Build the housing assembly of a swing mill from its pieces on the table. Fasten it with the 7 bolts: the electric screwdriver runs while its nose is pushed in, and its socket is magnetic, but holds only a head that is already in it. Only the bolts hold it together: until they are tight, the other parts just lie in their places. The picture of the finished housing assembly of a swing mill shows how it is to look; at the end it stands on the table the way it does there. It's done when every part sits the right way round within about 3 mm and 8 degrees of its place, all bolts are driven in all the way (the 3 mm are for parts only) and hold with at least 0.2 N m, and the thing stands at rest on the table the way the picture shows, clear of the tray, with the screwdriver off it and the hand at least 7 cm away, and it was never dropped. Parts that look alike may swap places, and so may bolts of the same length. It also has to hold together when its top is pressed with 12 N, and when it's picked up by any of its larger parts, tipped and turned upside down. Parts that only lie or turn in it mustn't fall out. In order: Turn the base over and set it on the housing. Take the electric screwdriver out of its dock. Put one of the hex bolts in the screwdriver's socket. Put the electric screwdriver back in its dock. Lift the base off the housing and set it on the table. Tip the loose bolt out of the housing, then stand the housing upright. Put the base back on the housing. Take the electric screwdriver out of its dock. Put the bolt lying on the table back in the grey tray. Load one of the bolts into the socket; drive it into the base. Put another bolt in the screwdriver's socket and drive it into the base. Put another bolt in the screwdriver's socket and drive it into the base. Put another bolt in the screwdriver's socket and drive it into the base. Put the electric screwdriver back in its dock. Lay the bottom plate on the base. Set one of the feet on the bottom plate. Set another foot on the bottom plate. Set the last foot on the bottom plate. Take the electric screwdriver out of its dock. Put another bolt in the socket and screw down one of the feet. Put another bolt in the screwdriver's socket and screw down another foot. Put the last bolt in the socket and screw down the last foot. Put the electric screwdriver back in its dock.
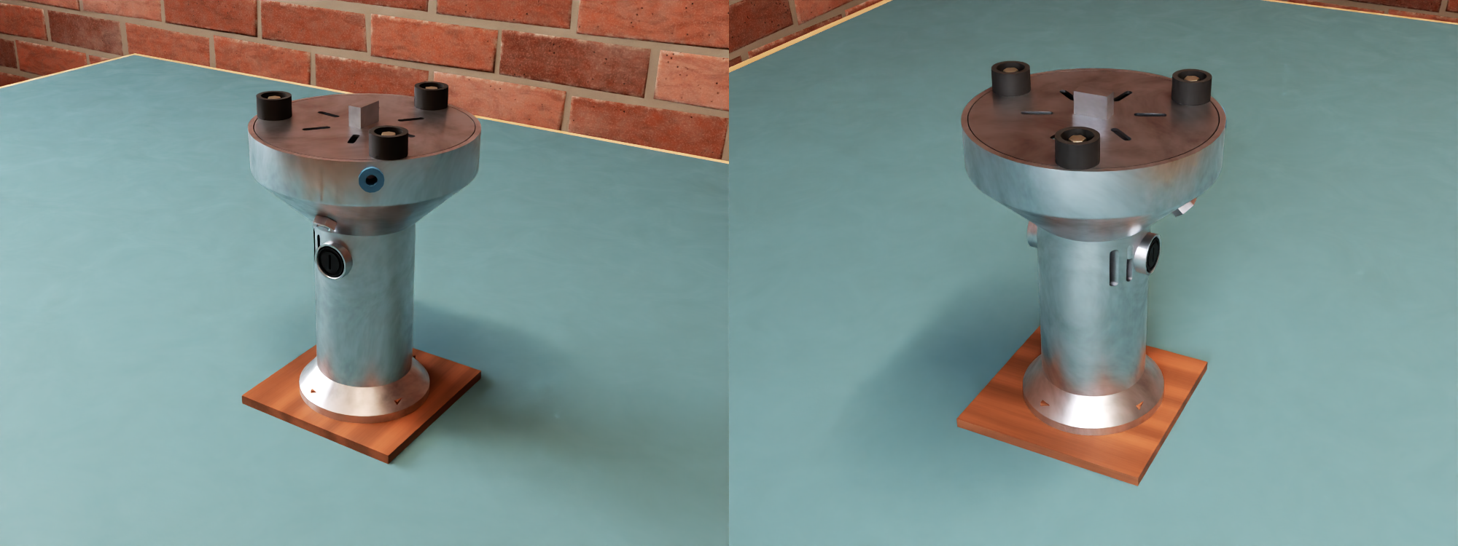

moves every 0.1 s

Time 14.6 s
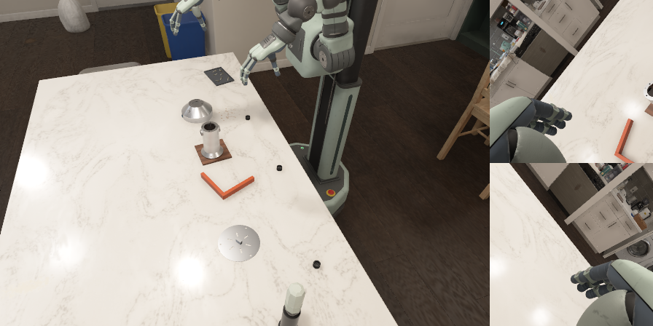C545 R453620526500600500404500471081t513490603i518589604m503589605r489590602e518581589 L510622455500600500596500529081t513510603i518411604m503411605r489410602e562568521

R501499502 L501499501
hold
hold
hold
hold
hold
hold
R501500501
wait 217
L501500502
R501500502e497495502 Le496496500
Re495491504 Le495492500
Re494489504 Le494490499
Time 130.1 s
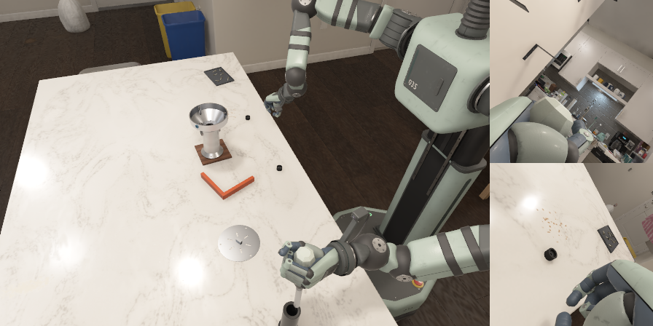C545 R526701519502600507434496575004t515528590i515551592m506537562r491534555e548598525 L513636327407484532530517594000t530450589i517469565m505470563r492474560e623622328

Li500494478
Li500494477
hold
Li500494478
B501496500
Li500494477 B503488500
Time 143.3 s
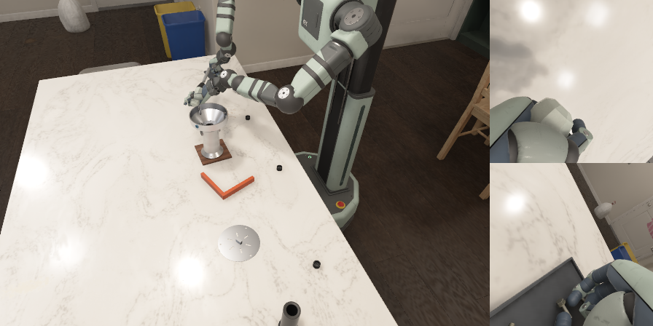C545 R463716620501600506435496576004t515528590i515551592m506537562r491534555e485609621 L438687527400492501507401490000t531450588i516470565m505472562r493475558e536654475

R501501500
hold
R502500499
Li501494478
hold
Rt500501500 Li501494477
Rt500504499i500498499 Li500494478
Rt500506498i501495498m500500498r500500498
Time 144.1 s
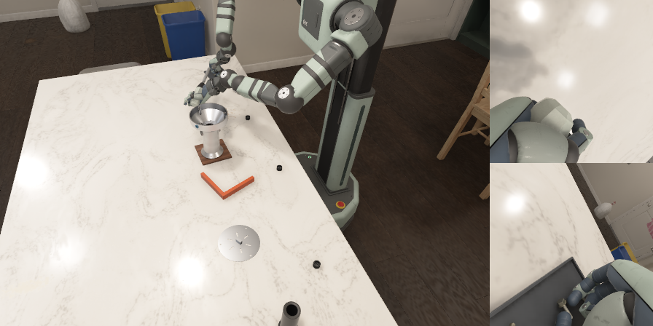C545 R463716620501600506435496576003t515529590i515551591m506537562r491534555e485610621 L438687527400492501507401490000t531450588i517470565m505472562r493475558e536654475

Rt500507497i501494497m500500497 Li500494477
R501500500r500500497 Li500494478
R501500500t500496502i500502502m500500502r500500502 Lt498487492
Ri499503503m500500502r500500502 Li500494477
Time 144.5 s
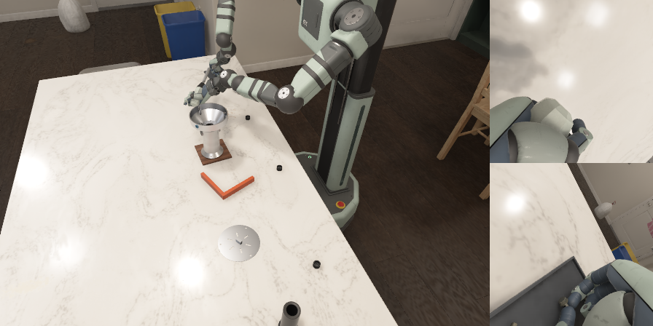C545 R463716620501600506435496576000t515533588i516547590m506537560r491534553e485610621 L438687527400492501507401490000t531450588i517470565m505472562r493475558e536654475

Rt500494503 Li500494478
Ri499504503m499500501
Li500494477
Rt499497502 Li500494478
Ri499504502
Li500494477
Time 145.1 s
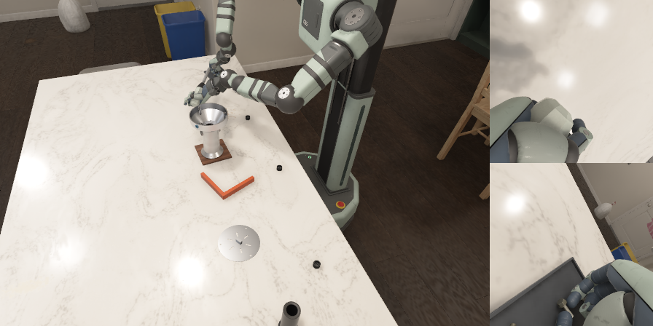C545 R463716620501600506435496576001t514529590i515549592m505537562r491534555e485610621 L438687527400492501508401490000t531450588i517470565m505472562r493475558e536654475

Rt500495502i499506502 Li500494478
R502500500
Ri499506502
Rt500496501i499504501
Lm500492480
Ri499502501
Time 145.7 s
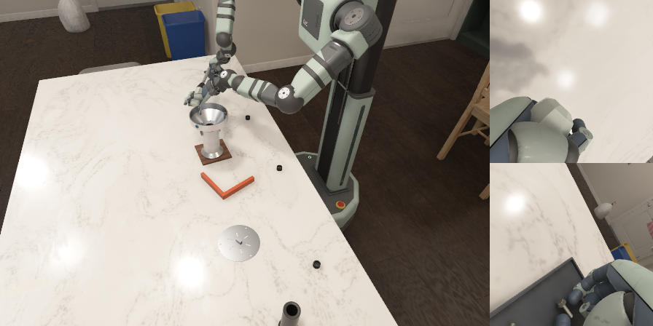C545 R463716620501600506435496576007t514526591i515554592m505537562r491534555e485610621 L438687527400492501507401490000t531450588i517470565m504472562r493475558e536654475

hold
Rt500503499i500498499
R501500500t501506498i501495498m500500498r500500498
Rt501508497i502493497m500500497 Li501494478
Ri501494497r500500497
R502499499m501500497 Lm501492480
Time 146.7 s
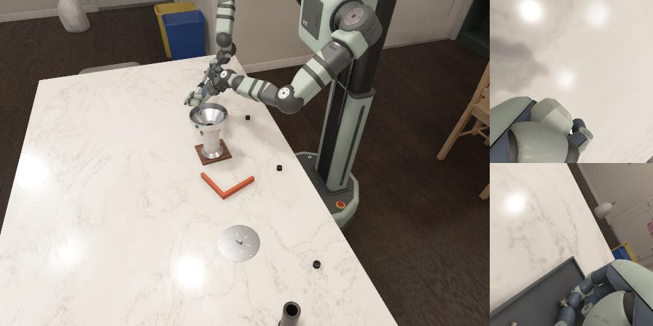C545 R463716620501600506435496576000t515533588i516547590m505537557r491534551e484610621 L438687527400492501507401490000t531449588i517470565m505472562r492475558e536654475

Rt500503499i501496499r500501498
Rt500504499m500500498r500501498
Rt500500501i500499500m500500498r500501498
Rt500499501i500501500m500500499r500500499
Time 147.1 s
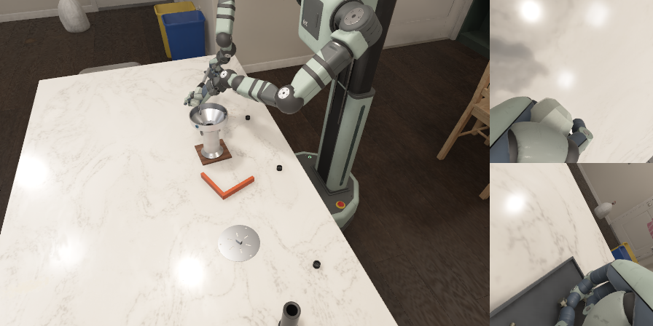C545 R463716620501600506435496576000t515534589i516546590m505537554r491535548e485610621 L438687527400492501507401490000t531449588i517470565m505472562r492475558e536654475

Rt500499500i499500500m500500501r500500501 Li500494477
Li500494478
Ri500501500
Rt500499500
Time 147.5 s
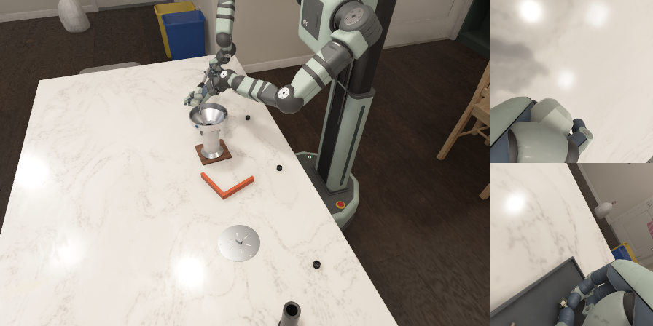C545 R463716620501600506435496576000t515533589i516547590m505537555r491535549e485610621 L438687527400492501507401490000t531449588i517470565m505472562r492475558e536654475

Rt500498500i500502500
Ri500502500m500500501r500499501 Li500494477
Rt500497501i500503501m500500504r500499503 Li500494478
Rt500497501m500500505r500499504
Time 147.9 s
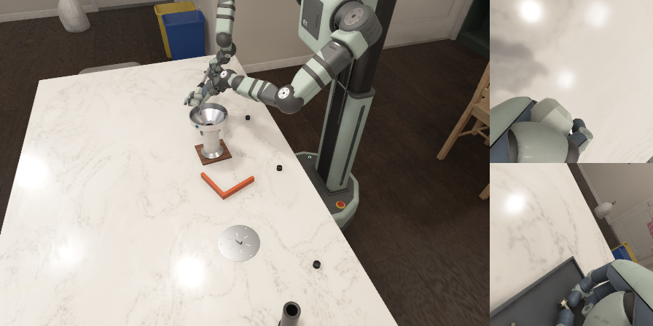C545 R463716620501600506435496576000t515530589i516550591m505536557r491534551e485610621 L438687527400492501507401490000t531449588i517470565m505472562r492475558e536654475

Ri499502501m500500505r500500504
R501500499
Rt500498501 Li500494477
Li500494478r500489479
hold
R501501500
Ri499501501
R501500500t500500501i500499501m500500502r500500501 Li500494477
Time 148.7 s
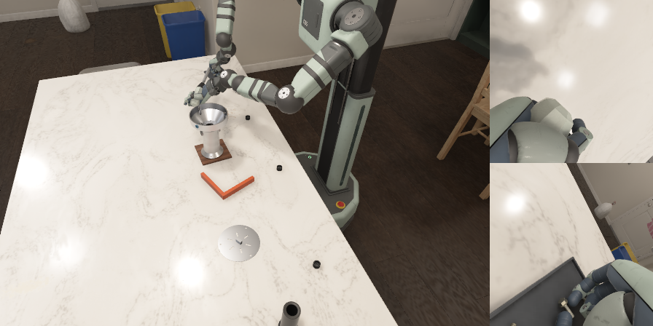C545 R463716620501600506435496576003t515528590i515550591m505536561r491534554e485610621 L438687527400492501508401490000t531449588i517470565m505472562r493475558e536654475

Rt500502500i500499500m500500501 Li500494478
Rt500505499i500497499m500500499r500500499 Li500494477
Rt501507498i501495498m500500497r500500498 Li500494478
hold
Rm500500497r500500498
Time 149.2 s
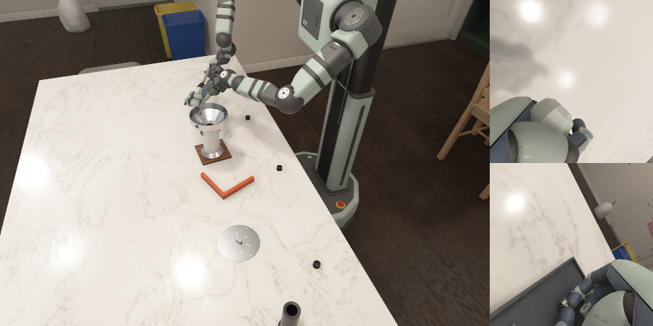C545 R463716620501600506435496576000t515534589i516547590m506536559r491534553e485610621 L438687527400492501507401490000t531449588i517470565m505472562r493475558e536654475

R502500499t500503499i500497499m500500497r500500498
Ri501496499r500500498 Li500494477
Rm500500497r500500498 Li500494478
Rt500503499r500500498 Li500494477m500492480
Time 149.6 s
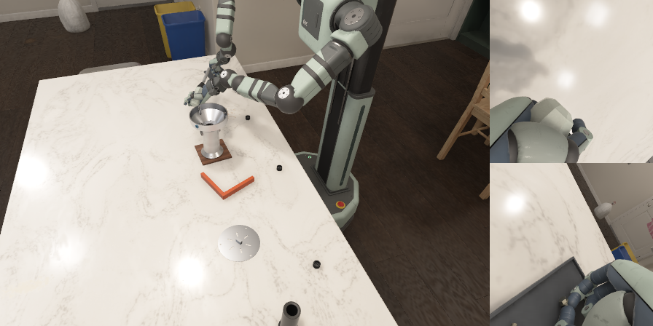C545 R463716620501600506435496576000t515534589i516546590m506536556r491534551e484610621 L438687527400492501508401490000t531449588i517470565m505472562r493475558e536654475

R501501500t500504499i500496499m500500498r500500498 Li500494478
Rm500501498r500501498
Rr500501498
R502500500
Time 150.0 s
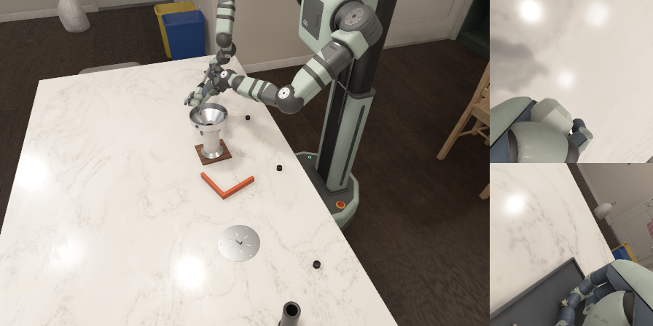C545 R463716620501600506435496576000t515534589i516546590m506537554r491535549e484610621 L438687527400492501508401490000t531449588i517470565m504472562r493475558e536654475

Ri501496498m500501499r500501498
Rt501504498i501495498
hold
Re493485460 Lm501492480
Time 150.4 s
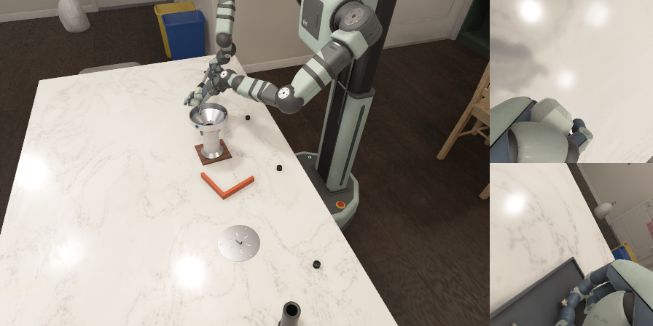C545 R463716620501600506435496576000t515534589i516546590m506538553r491536547e484610621 L438687527400492501507401490000t531449588i517470565m504472562r493475558e536654475

Rt501506497i501494497 Li501494477
R501497499t501510495i502491495r500500501 Li501494478
R502494500t501509495 Li501494477
R502491501t501508496i502492496 Li500494478
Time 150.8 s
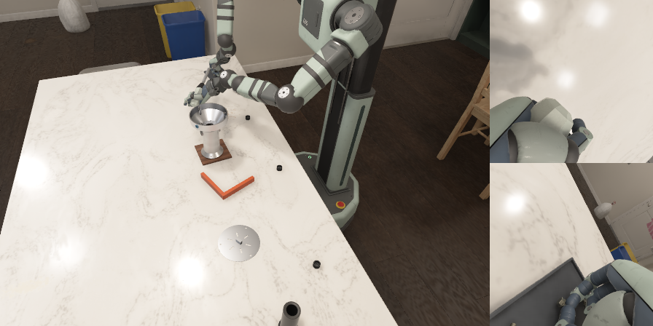C545 R463715620501600506435496576000t515535589i516545591m506538553r491536547e483605611 L438688527400492501507401490000t531449588i517470565m505472562r493475558e536654476

R501490501t501504498i501495497m500499501
R501493500t500501500i500498499m500499502r500499501
Rt500502499i498497498m500499503r500499502
Rt501503498 Li500494477
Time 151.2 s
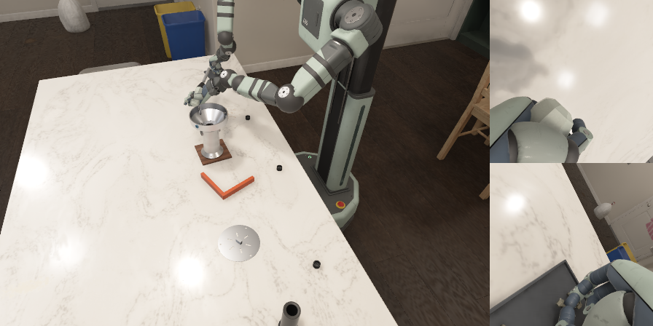C545 R463713620501600506435496576000t515535589i516546591m506537554r491535548e483603612 L438687527400492501508401490000t531449588i517470565m505472562r493475558e536654476

Rt501505498i501495498m500500502r500500502 Li500494478
Ri501495497
Rt501506497i501494497
Rt501507496i501493496
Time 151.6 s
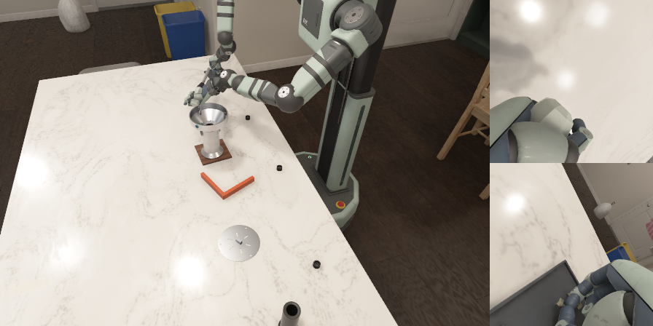C545 R463713620501600506435496576000t515535590i516545591m506537556r491535550e483603612 L438687527400492501507401490000t531449588i517470565m505472562r493475558e536654476

Rm500500499r500500499 Li500494477
Rt502508496i502492496 Li500494478
Rt502509495i502492495 Li500494477r499489479
Ri501491494m500500499r500500499 Li500494478
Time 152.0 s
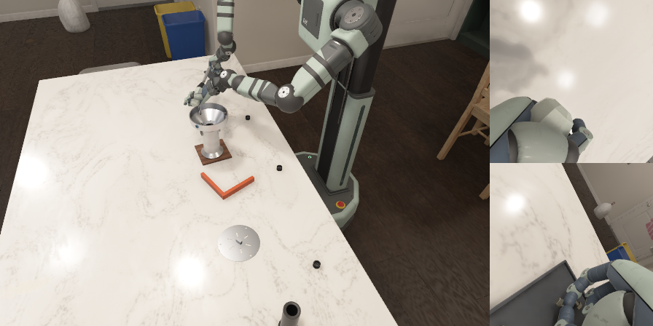C545 R463713620501600506435496576000t515535590i518545591m506537555r491535549e483603612 L438687527400492501507401490000t531449588i517470565m505472562r493475558e536654476

R501497499t501510494i498491494m500500499r500501499
R501490499t502506496i497494496
R501483496500498500500t502503498i497497498
R502477489500492500500m500500502r500499502 Li500494477
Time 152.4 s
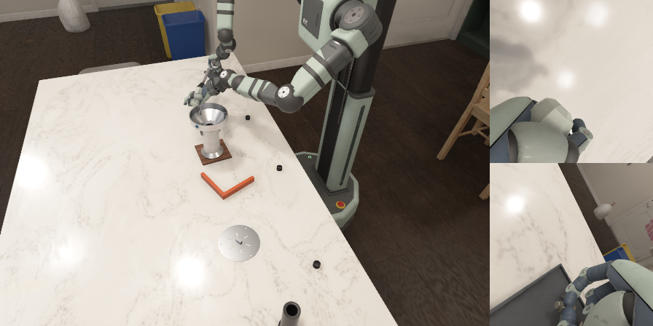C545 R463709620501600506434496575000t514535590i518545591m506537555r491536548e483599612 L438687527400492501507401490000t531449588i517470565m505472562r492475558e536654476

R502473480500486500500t503503498 Li500494478m500492480
R502470473500482500500t503504498i500496498m500500503r500499502
R502468468500479500500t502505498
R502468466500477500500i501495497m500500501
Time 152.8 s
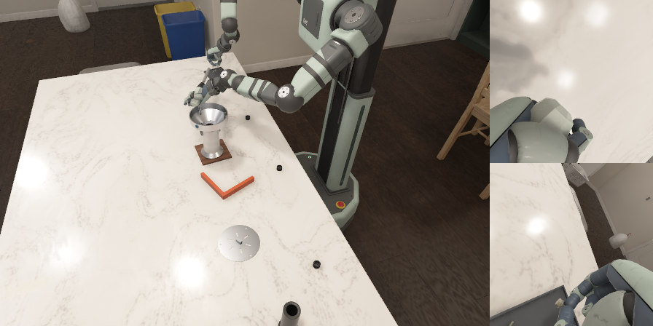C545 R464696609500600506417496555000t516534590i516545591m506537557r491535550e485587610 L438687527400492501508401490000t531449588i516470565m504472562r492475558e536654476

R502469467500477500500t501506497i501494497
R502471469500478500500m500500499e512475504
R502472471500479500500t501507496i501493496r500500499
R501474475500482500500t502508496m500500498
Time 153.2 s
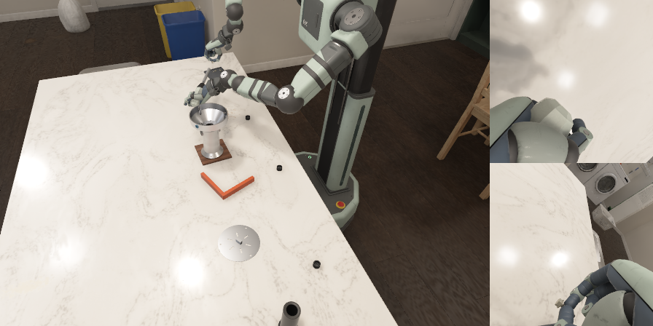C545 R464684595498600506403496524000t516535590i516545592m506537557r491535550e491575611 L438688527400493501507401490000t531449588i516470565m504472562r492475558e536655475

R501476477500484500500i502492495 Lm501492480
R501480481500487500500t502509495i502491495r500501499
R500483485499490500500i502491494m500500499r500501499 Li501494477
R499487489499492500500t501510494i501490493 Li501494478
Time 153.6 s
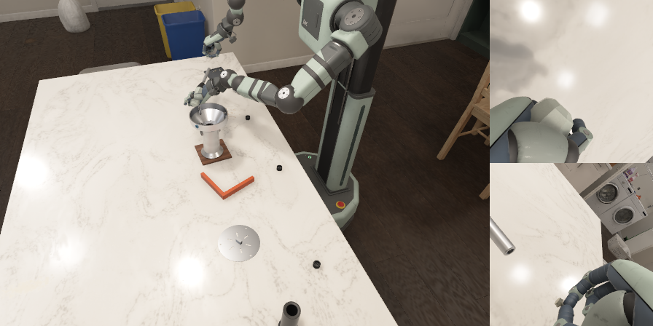C545 R464675586497600505400496503000t516535590i516545592m506537555r491536549e495568614 L438687527400492501508401490000t531449588i517470565m505472562r492475558e536654475

R499491492500494500500m500501498r500500499 Li501494477
Rt501511493i502489493r500500499 Li500494478
Rr500500498 Lr500489479
R502499499
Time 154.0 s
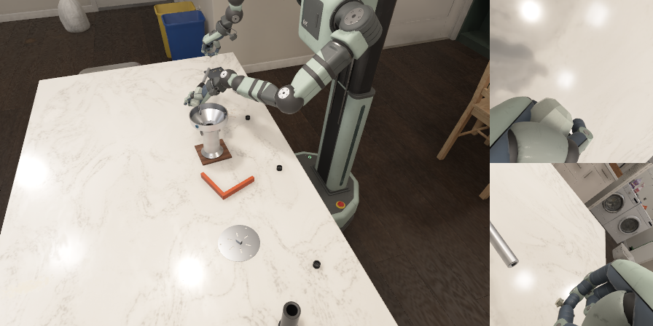C545 R463672584496600505400496497000t516535590i516545592m506538553r491536548e497566616 L438687527400492501507401490000t531449588i517470565m505472562r492475558e536654475

Ri502489492m500500499
Li500494477
Li500494478
hold
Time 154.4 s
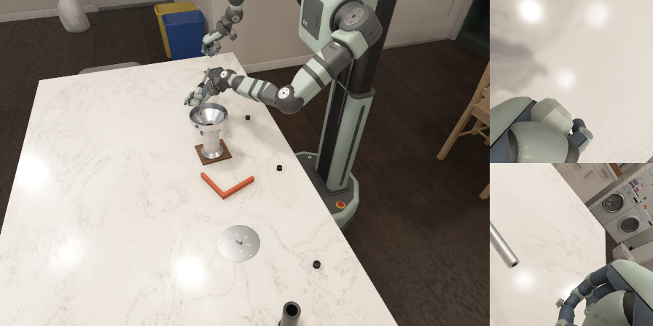C545 R463672584496600505400497498000t515535590i516545592m506538553r491536547e497566615 L438687527400492501507401490000t531449588i517470565m505472562r493475558e536654475

hold
hold
Li500494477
Li500494478
Li500494477
R501499500 Li500494478
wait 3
Li500494477
Li500494478
Li500494477
R502500499 L501499500501500500500i500494478
R502502495500502500500 L502499500503499503500
R502503489500505500500 L503499500505497507500
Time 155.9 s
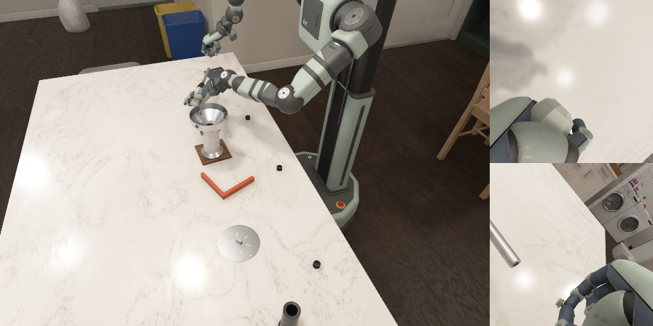C545 R463673584497600505400497499000t515535590i516545592m506538553r491536547e496567614 L438687527400490500510401488000t531449588i517469565m505472562r493475558e536655475

R501505483500506500500 L503500500506496510500
R501506480500507501500 L502500500507496511500m500492480
R501507482500507501500 L502500500507496511500
R501507484500505500500 L503500500507496511500
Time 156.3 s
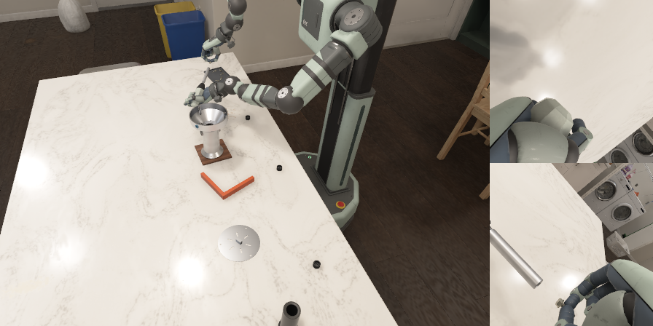C545 R463676576497600505401496509000t515535590i516545592m506538553r491536547e494569599 L439687527404474492527406480000t531449588i516469565m504472562r493475558e536657478

R501505488 L503499501505497509500
R500502492 L502498501504498506500i501494477
R501501496 Li501494478
Li501494477
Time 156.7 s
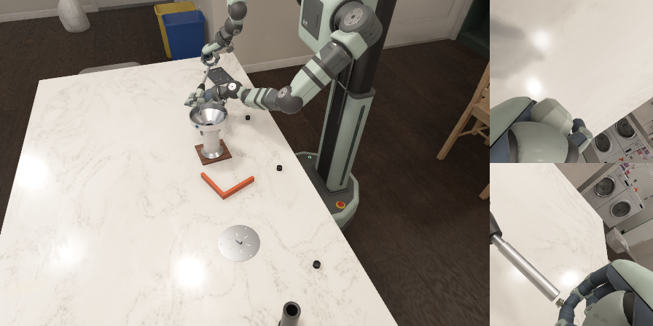C545 R463678572497600505401497511000t515535590i516545592m506538553r491536547e493571594 L439687527407465487537410476000t531449588i517470565m504472562r493475558e537658481

L502499500500500500500i500494478r499489479
Li500494477
Li500494478
L501498500i500494477
Rt502511494 Li500494478
Li500494477m501492480
Li500494478
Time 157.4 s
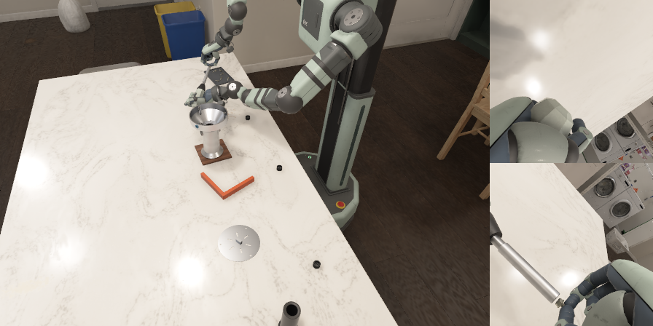C545 R463678572497600505401496511000t515535590i516545592m506538553r491536547e493571594 L439687527407465488537410476000t531449588i517470565m504472562r492476558e537659481

Li500494477
Li500494478
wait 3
Lm501492481
Li501494477
Li501494478
Li501494477
Li500494478
Li500494477
Li500494478
Li500494477
Li500494478
Li500494477
Li500494478r500489479
Li500494477
Li500494478
Li500494477
R500499499499500498500 Li500494478m500492481
R500499498 Li500494477
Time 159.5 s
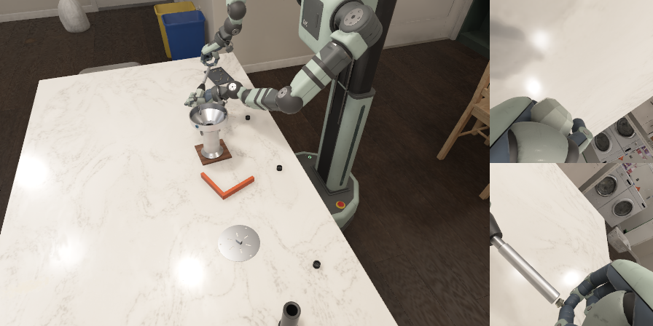C545 R462678572499600504401498511000t515535590i516545592m506538553r491536547e493571595 L440687527407465488537410476000t531449588i517469565m505472562r493475558e537659481

R501500498i503488492 Li500494478
R501501498
hold
R501500499
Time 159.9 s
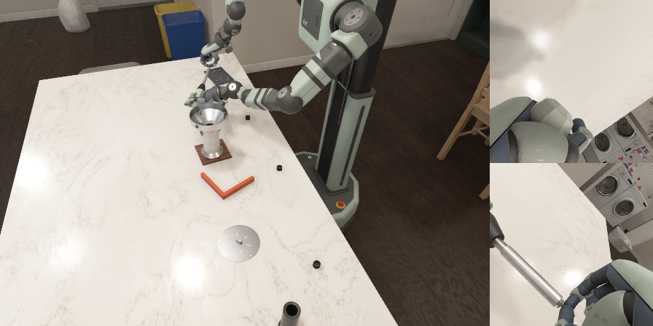C545 R462678571499600504401498511000t515535590i516545592m506538553r491536547e493571595 L439687527407465488537410476000t531449588i516469565m504472562r493475558e537659481

R500500500
R500501501501501498500
R500501501502503496500 Li501494478
R500500500503503499500 Li501494477
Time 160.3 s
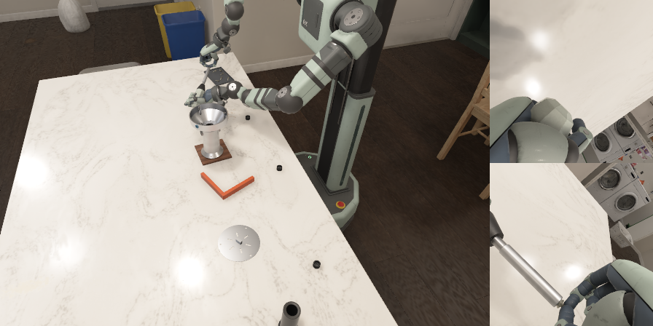C545 R462679571502600506401501513000t515535590i516545592m506538553r491536547e493571595 L439687527407465488537410477000t531449588i517469565m504472562r493475558e537659481

R501500499506503506500 Li501494478
R502500498508502511500e501511464 Li500494477
R503499498509502511500t501511494 Li500494478
R503499498507503505500 Lm501492481
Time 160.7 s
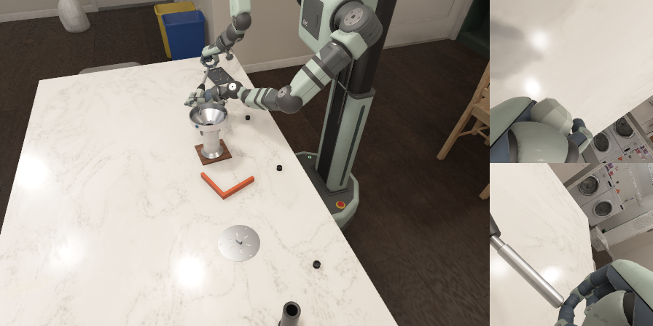C545 R462679571490598516402488516000t516535590i516545592m506538553r491536547e494574582 L439687527407464487538410477000t531449588i517470565m504472562r493475558e537658482

R502499499503506494500
R501499501499507486500
R500499502497507484500 Li500494477
Li500494478
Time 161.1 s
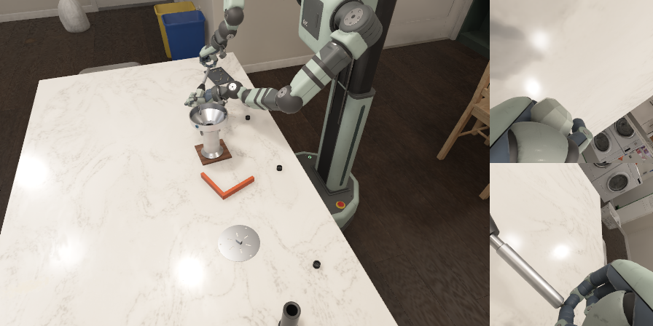C545 R462678571509598517404505526000t515535590i516545592m506538553r491536547e493573586 L439687527407465488537410477000t531449588i517469565m505472562r493475558e537659482

R502499500501498503500
R503499498502496508500
R503499498501498505500
Ri503488491
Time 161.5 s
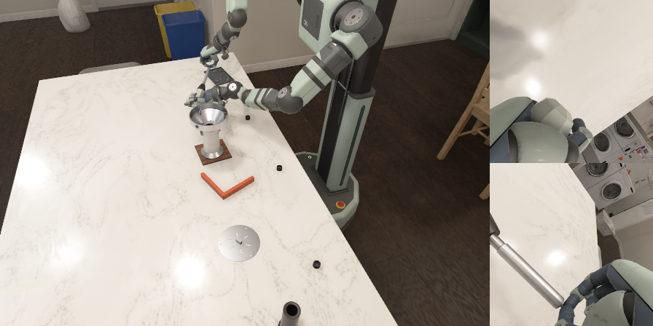C545 R462678571502598519403498523000t515535590i516545592m506538553r491536547e494573584 L440687527407465488537410477000t531449588i517469565m505472562r493475558e537658481

hold
Lr499489479
hold
L501498500502500499500
